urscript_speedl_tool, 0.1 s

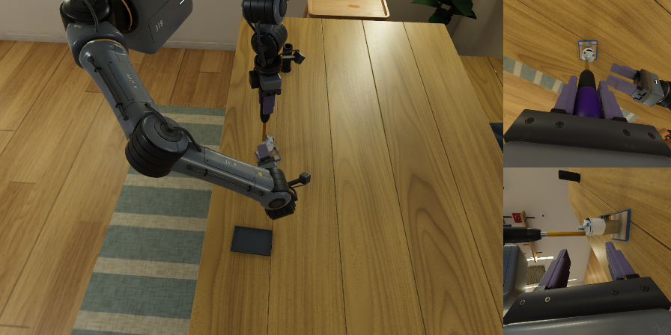R 42 808 614, -13 31 94, 31 92 -26, 60. L 40 672 698, 0 100 0, 24 0 -97, 35. Base. Camera 918, 0 81 58, 100 0 0

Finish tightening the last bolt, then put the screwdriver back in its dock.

speedl(in_tool([0.000, 0.000, 0.000, 0.00, 0.00, 0.00]), a=5) # right
rq_move(93) # right
speedl(in_tool([0.000, 0.000, -0.033, 0.00, 0.00, 0.00]), a=5) # left
rq_move(187) # left
set_base([0.000, 0.000, 0.00])
